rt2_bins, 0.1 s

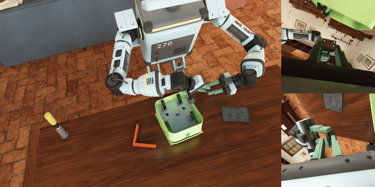R 459 59 1004, -9 76 -64, -19 -65 -74, 18. L 457 77 988, -9 -99 -15, 98 -6 -20, 36. Base. Camera 1095 -323 1862, -64 5 -77, 23 97 -13

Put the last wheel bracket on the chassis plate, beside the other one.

0 128 128 128 128 128 128 254 128 128 128 128 128 128 254 128 128 128
